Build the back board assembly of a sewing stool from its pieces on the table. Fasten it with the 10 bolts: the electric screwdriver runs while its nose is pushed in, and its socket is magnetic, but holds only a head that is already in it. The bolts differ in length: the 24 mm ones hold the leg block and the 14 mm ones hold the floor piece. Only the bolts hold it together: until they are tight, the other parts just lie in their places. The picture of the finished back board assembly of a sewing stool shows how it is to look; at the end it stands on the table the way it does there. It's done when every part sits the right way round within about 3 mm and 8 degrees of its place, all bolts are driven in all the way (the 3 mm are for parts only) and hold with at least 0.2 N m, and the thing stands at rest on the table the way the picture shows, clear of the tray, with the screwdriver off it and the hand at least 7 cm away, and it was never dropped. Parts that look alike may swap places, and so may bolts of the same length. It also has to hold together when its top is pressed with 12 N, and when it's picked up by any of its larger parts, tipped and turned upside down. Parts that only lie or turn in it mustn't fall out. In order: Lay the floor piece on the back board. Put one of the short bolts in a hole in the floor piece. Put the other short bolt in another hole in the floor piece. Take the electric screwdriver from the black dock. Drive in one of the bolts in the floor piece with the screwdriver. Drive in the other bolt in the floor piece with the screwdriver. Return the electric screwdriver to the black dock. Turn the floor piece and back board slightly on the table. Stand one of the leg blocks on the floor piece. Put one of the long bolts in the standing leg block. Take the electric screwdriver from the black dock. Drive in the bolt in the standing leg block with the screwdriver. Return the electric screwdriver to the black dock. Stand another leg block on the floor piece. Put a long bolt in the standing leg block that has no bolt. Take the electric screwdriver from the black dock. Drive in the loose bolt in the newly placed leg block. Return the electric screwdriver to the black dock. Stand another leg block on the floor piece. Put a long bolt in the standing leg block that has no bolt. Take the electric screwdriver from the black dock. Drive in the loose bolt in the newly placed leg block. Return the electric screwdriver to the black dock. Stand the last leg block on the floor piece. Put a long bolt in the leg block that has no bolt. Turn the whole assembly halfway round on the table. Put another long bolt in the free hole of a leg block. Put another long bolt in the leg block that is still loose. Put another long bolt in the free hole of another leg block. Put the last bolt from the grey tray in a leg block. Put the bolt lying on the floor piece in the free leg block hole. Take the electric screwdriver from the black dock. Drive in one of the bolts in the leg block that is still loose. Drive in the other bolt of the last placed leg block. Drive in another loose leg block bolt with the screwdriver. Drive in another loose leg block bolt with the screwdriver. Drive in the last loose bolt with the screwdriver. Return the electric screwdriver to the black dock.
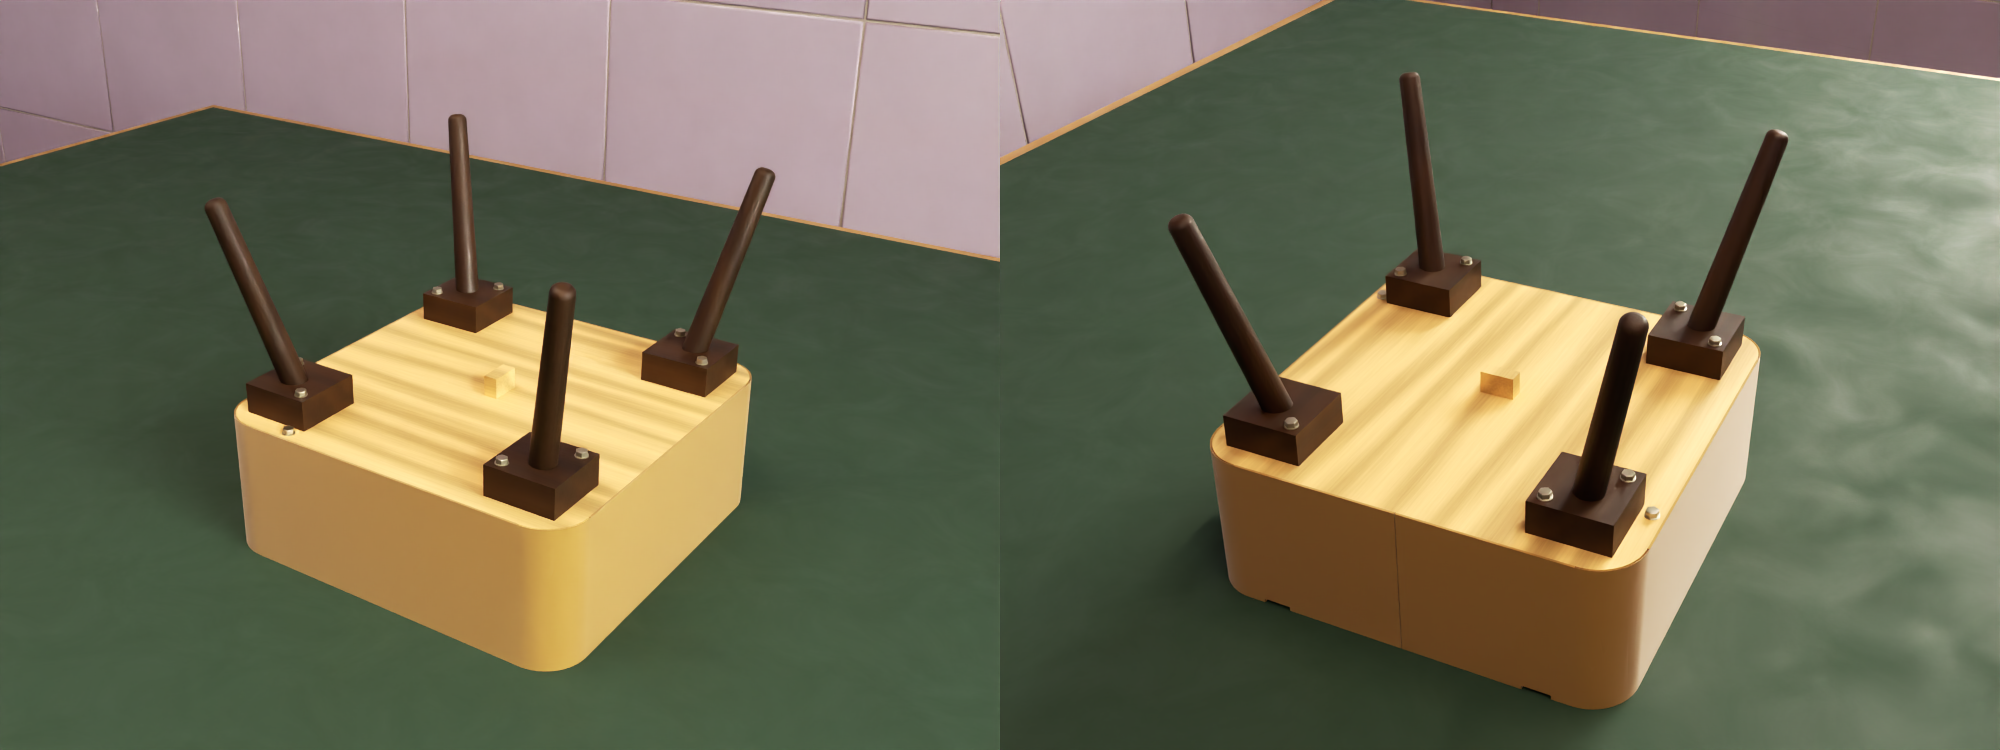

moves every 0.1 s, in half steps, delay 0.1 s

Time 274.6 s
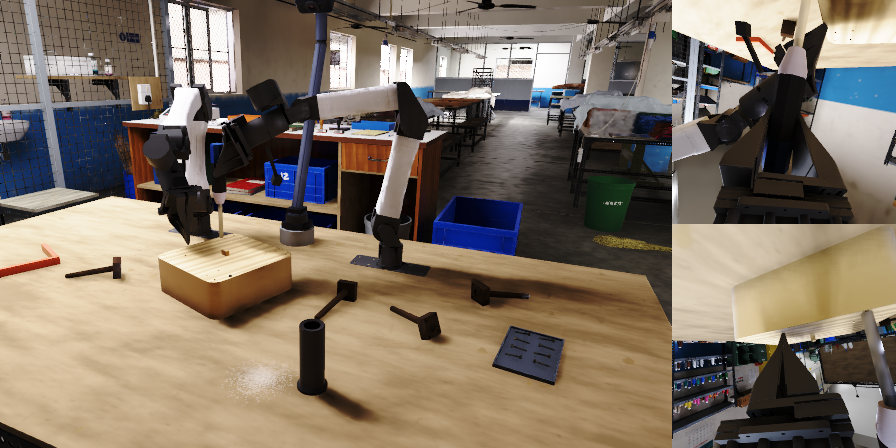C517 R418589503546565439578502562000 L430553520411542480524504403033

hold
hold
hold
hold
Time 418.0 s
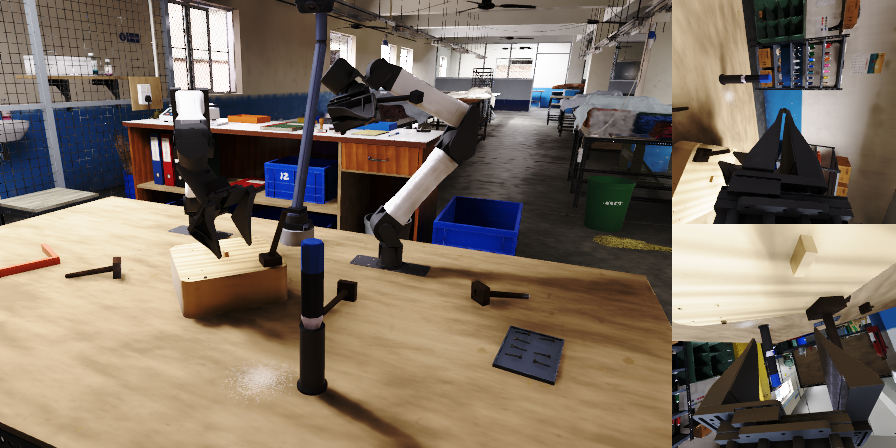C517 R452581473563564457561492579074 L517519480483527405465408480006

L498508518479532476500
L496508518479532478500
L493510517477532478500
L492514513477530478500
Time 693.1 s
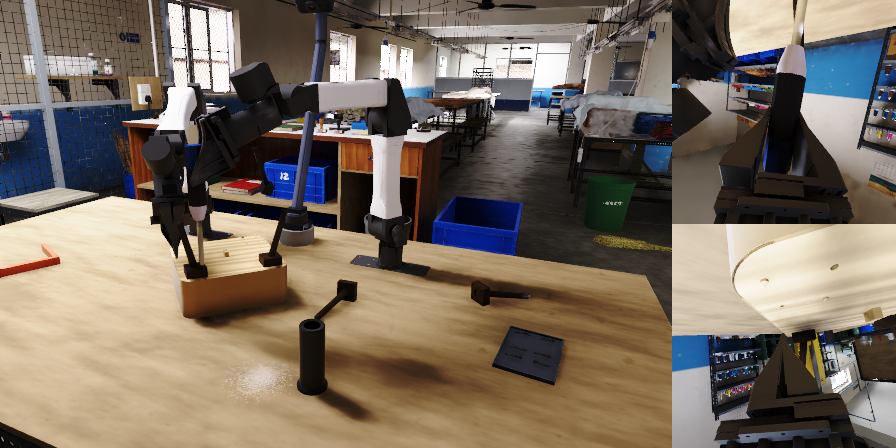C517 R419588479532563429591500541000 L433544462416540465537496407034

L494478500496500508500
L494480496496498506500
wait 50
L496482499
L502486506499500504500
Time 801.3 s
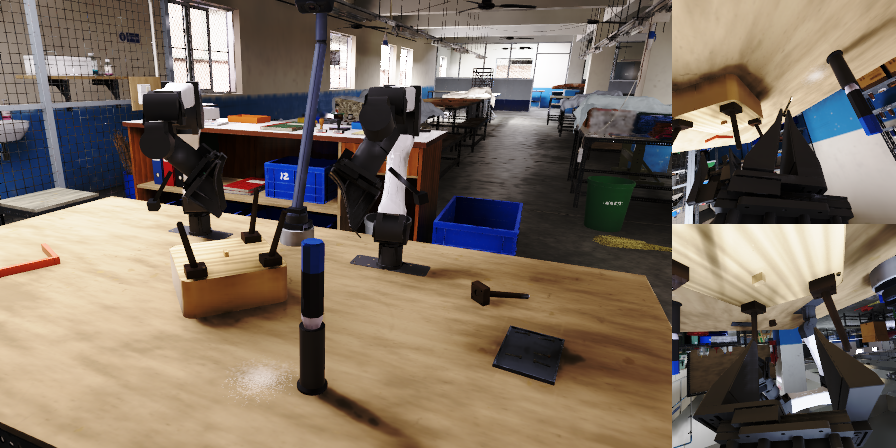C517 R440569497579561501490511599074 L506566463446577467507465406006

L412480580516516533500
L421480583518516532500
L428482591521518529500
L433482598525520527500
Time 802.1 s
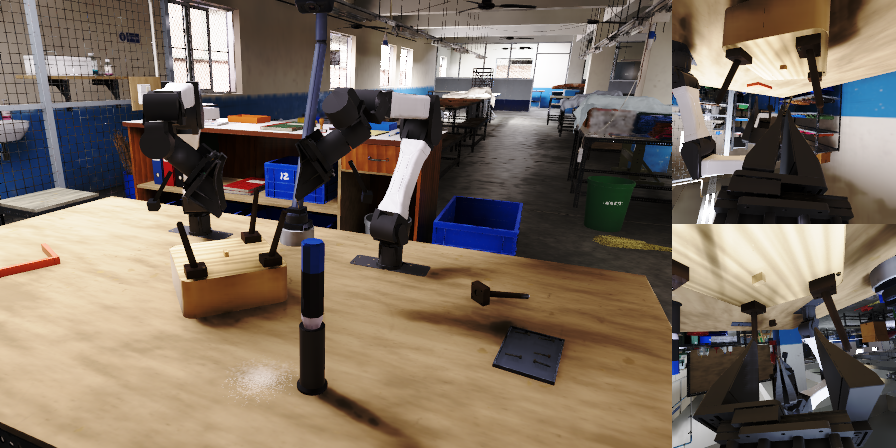C517 R440569497579561501490511599074 L477559496416553503493494400006

L436536554531528517500
L437548544531528515500
L443560543529528515500
L451564547530528513500
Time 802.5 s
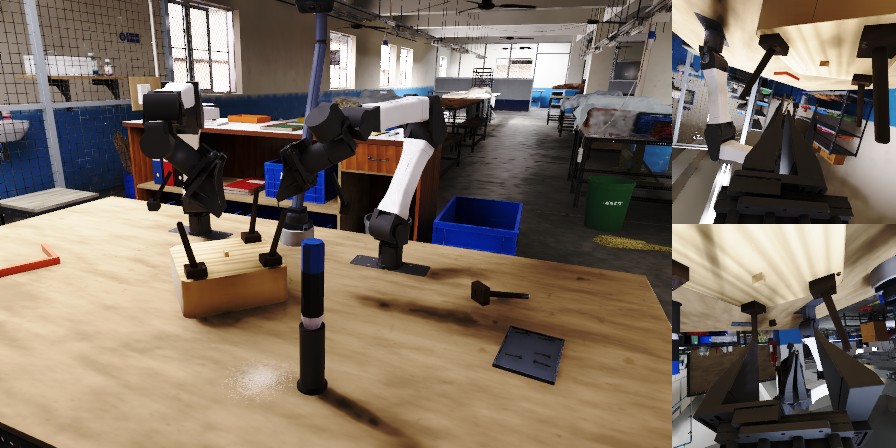C517 R440569497579561501490511599074 L467564505413543523478509403006

L464560549527526510500
L473550544521520505500
L480544533
L484538521
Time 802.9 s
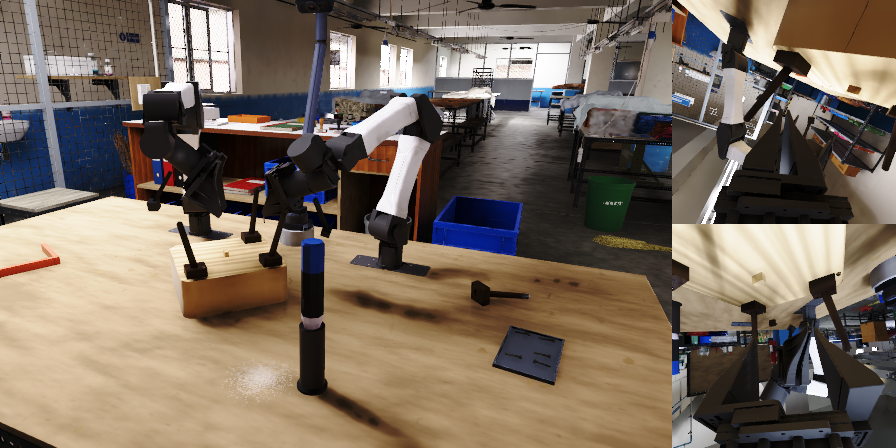C517 R441569497579561501490511599074 L459574512415531542463521409006

L486532514
L489528510
L491522510
L494518506
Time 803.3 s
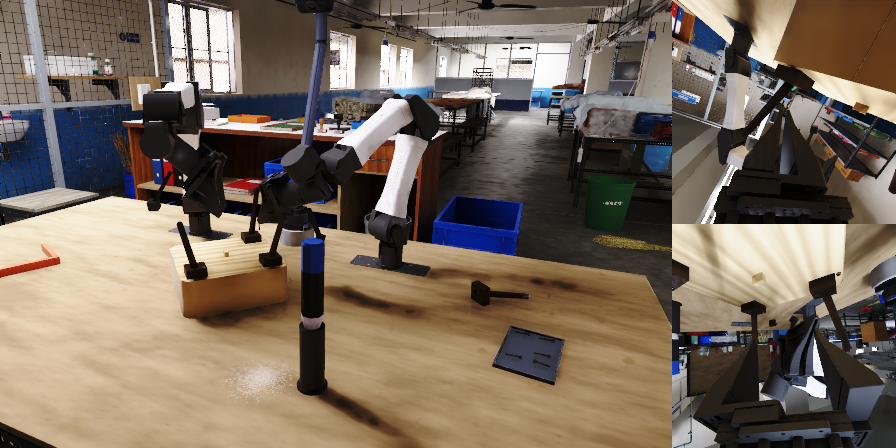C517 R440569497579561501490511599074 L456579514415530544461522411006

hold
hold
hold
hold
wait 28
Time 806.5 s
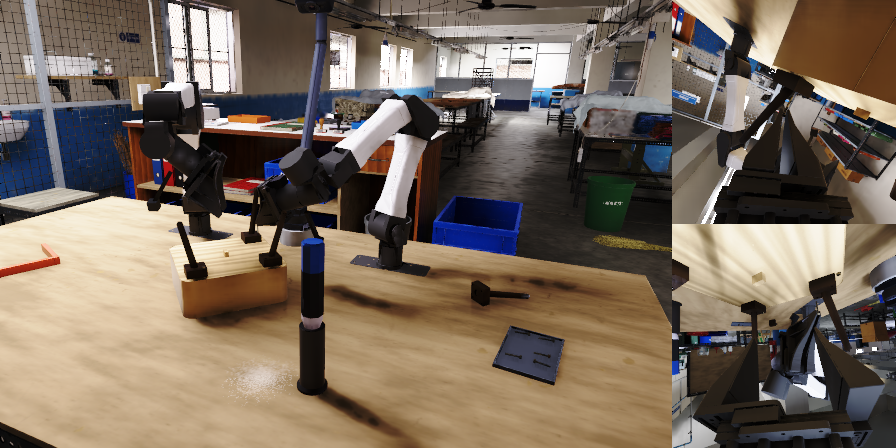C517 R441569497579561501490511599074 L455580515416530545460522411006

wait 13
L499510503
L499512503
L499514504503498497500
L501514504
L501514504504498499500
hold
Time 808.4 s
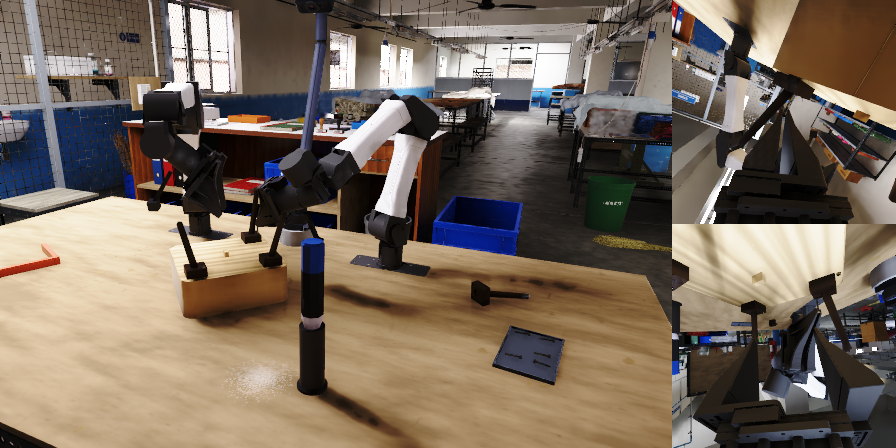C517 R441569497579561501490511599074 L455581515416529545461523411006

L501512504
L501512504
L501514502
L501514502
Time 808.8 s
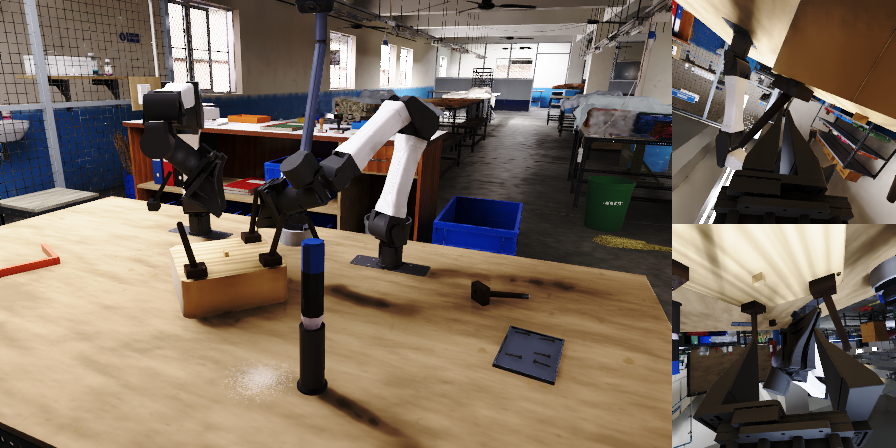C517 R441569497579561501490511599074 L455582515415529544461523411006

L501514502502498495500
hold
hold
hold
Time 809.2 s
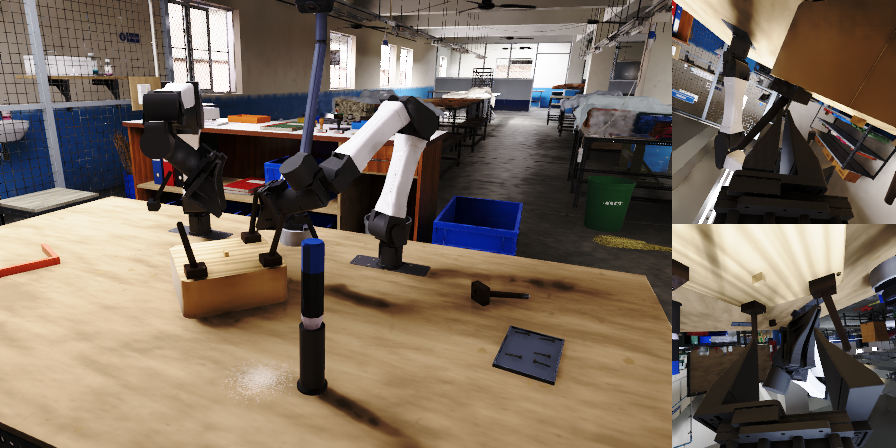C517 R441569497579561501490511599074 L455583515415529544462524411006

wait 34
L503510501501500497500
hold
L504512501502500499500
L504516501
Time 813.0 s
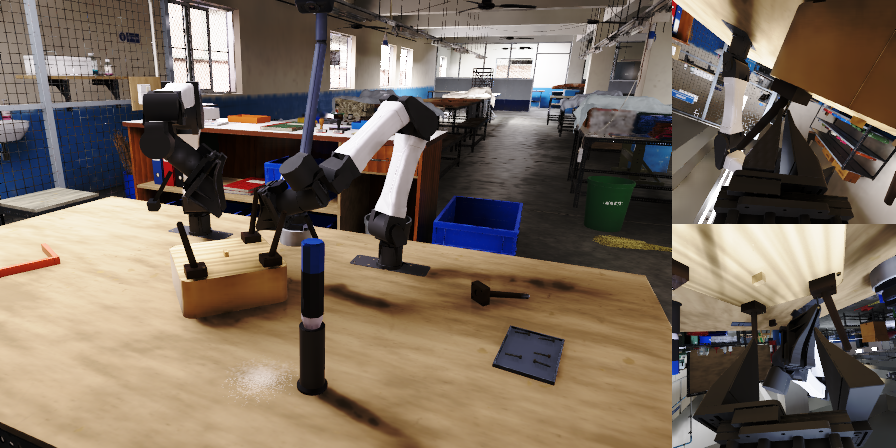C517 R441569497579561501490511599074 L455583515415529544462524411006

L504516501
L504514501
L504512501503500501500
hold
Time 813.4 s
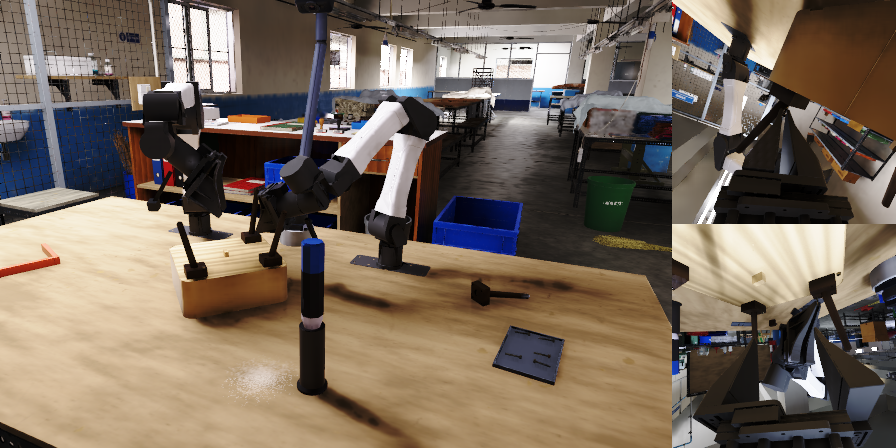C517 R441569497579561501490511599074 L455585515415529544462524411006

hold
L503506501502500499515
L503506501502500499505
hold
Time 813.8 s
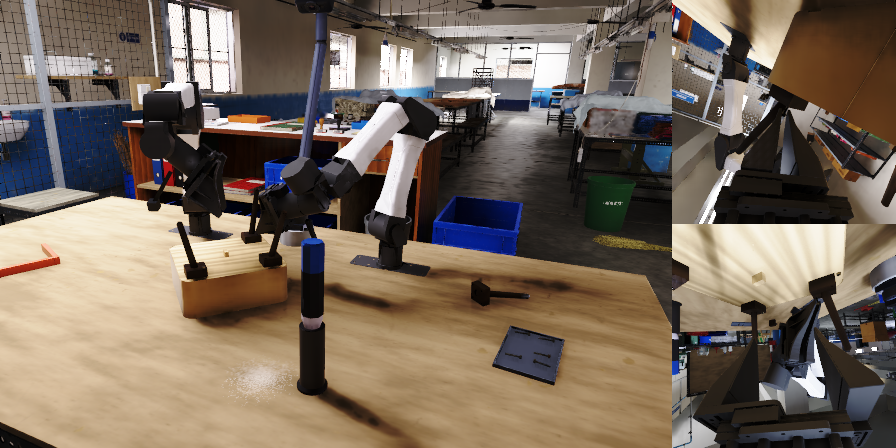C517 R441569497579561501490511599074 L455585515415529544462523410018

hold
L503504501
hold
hold
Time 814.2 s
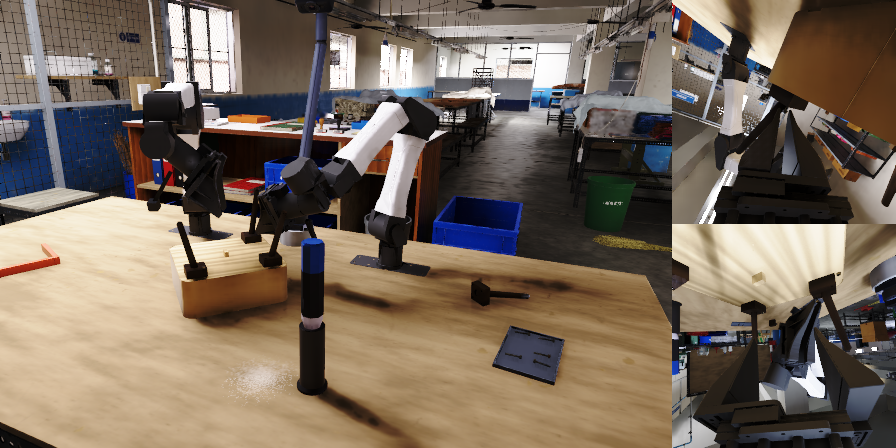C517 R441569497579561501490511599074 L455585515415529544462523410011

hold
hold
hold
hold
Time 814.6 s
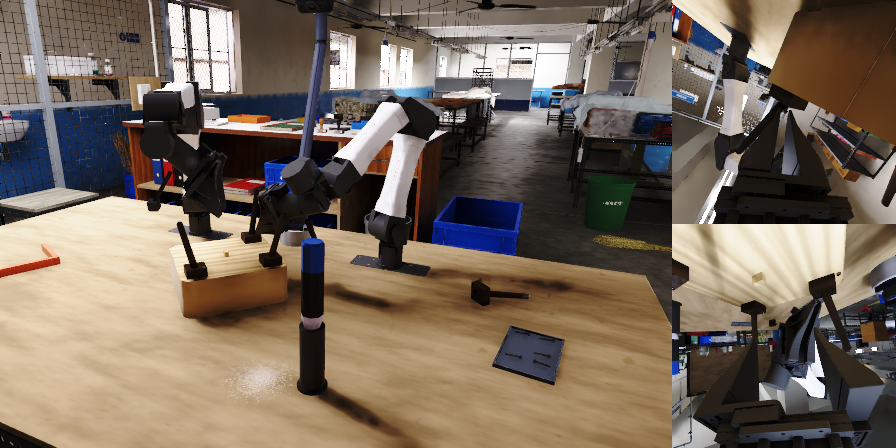C517 R441569497579561501490511599074 L455585515415529544462523410011

hold
hold
hold
hold
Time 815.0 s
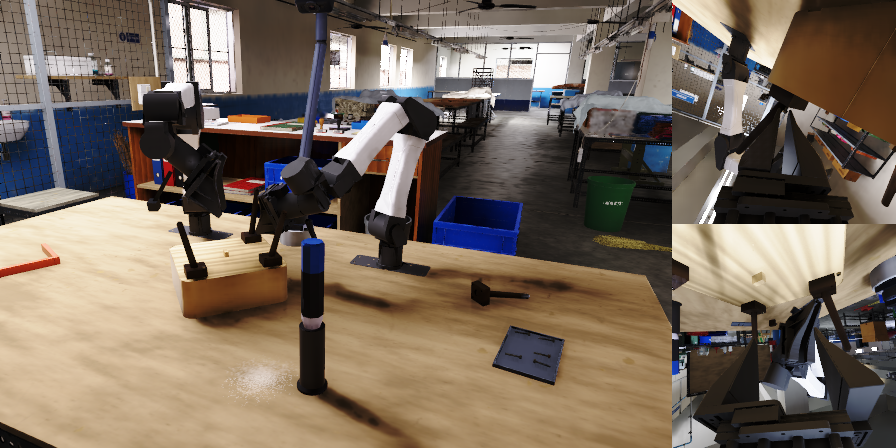C517 R441569497579561501490511599074 L455585515415529544462523410011

hold
hold
hold
hold
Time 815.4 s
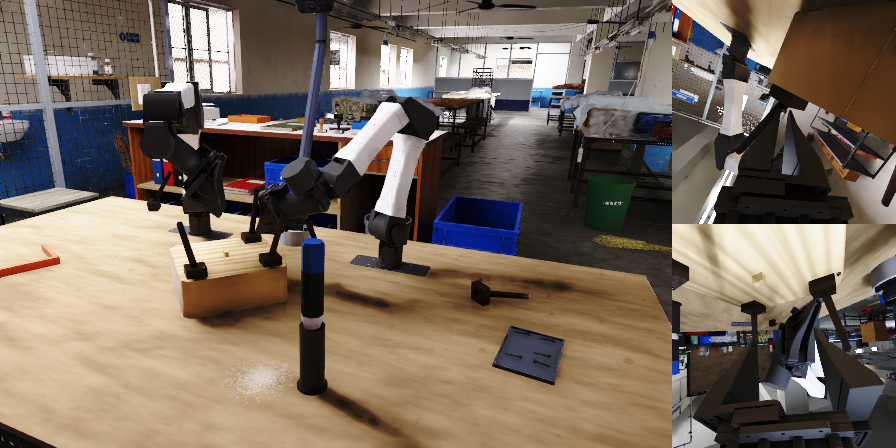C517 R441569497579561501490511599074 L455585515415529544462523410011

hold
hold
hold
hold
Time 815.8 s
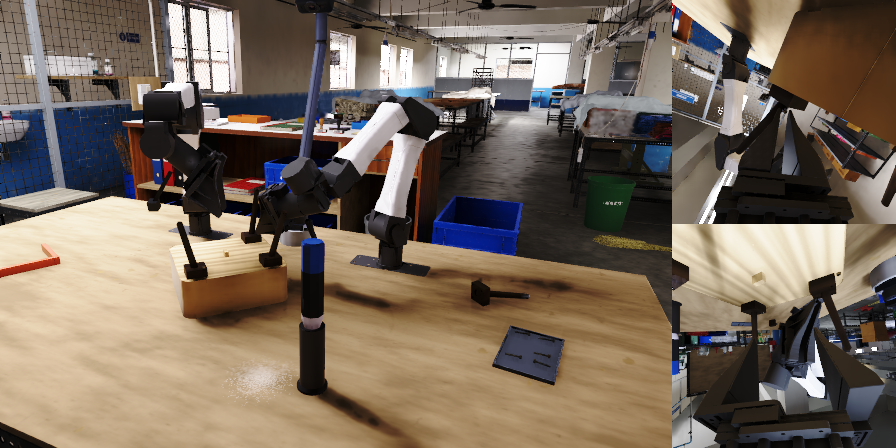C517 R441569497579561501490511599074 L455585515415529544462523410011

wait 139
L504496499501500502500
L505488496499500503500
L511482494
L513476493499500503505
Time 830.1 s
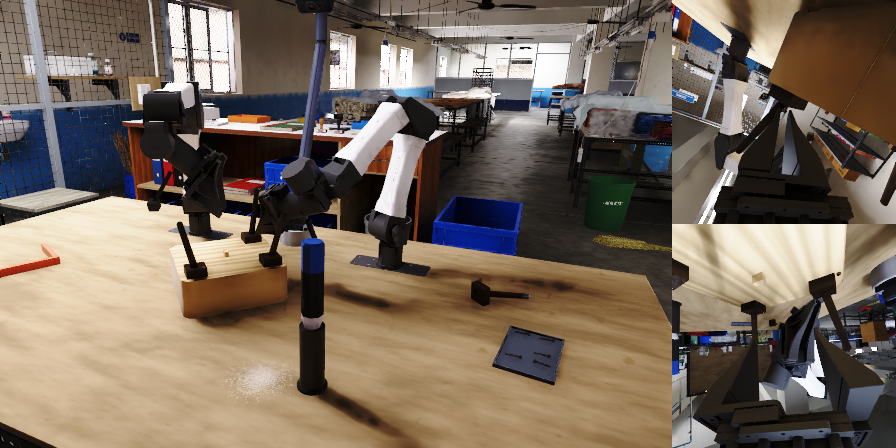C517 R441569497579561501489511599074 L455585515415529543462523410011

L514462491
L514446491497500503523
L516432492496498501500
L516420498496494499522
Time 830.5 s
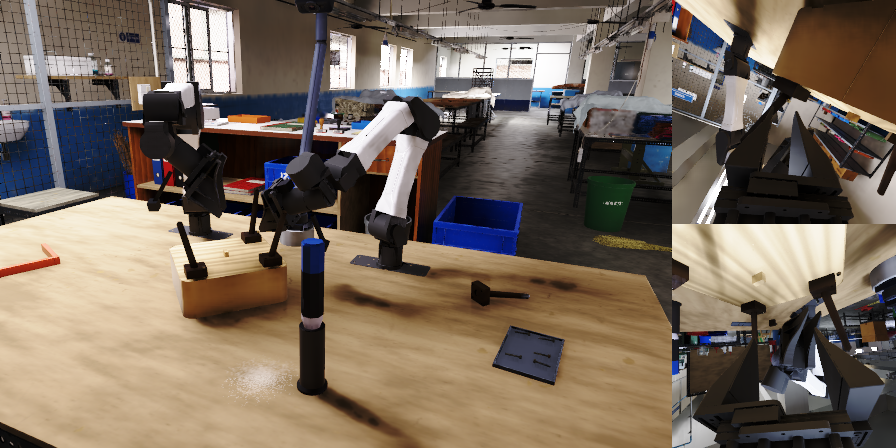C517 R441569497579561501489511599074 L458581513414529543463524410037

L519410506496490499500
L520406508496488499504
L518418491495480498500
L513438470494474496500
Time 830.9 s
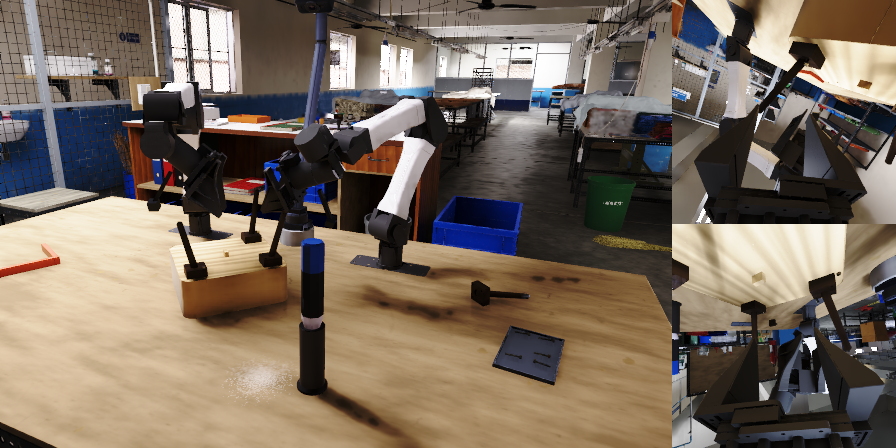C517 R441569497579561501489511599074 L462566514413531538468522408062

L507460442495466493500
L503474418495460491500
L505480407495458491500
L508484408495458491500
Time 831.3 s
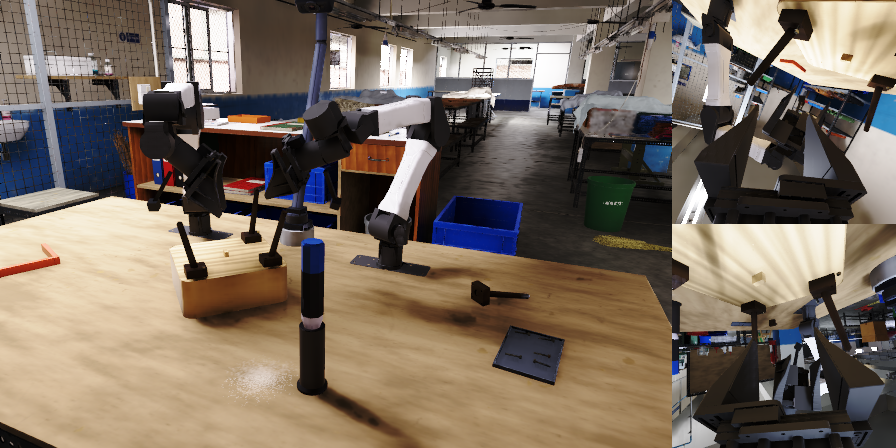C517 R441569497579561501489511599074 L463558503408537516490519402062

L513484404495458491500
L517482405495456491500
L524480407497458491500
L529478409497458492500
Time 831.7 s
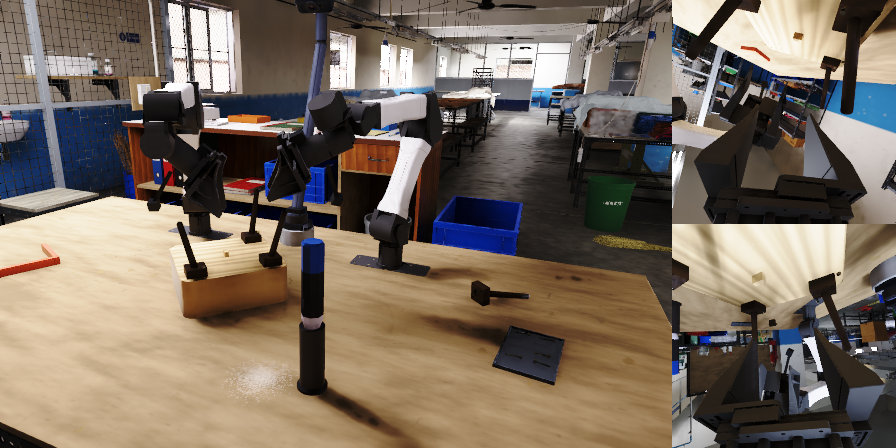C517 R441569497579561501489511599074 L465556488409541494513516402062

L533478408495456493500
L538478408495456493500
L538480408494456494500
L535484407494458496500
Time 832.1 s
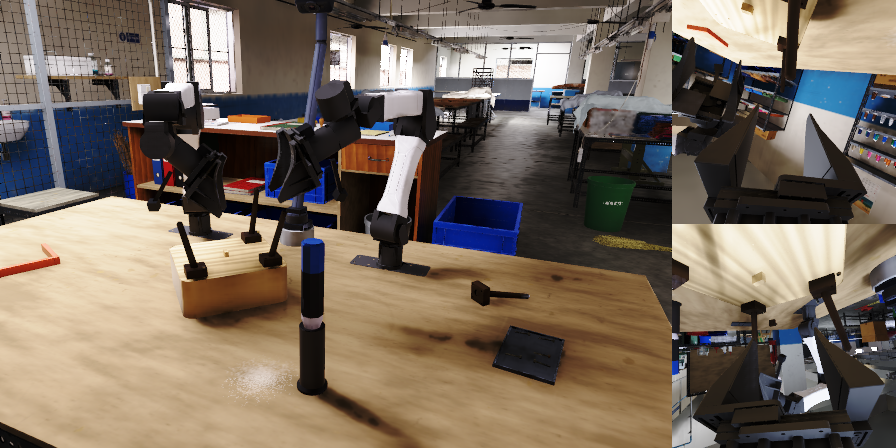C517 R441569497579561501489511599074 L471553472416545469540511409062

L535500401494458496500
L535514394497458497500
L538524391497458497500
L540524392495458498500
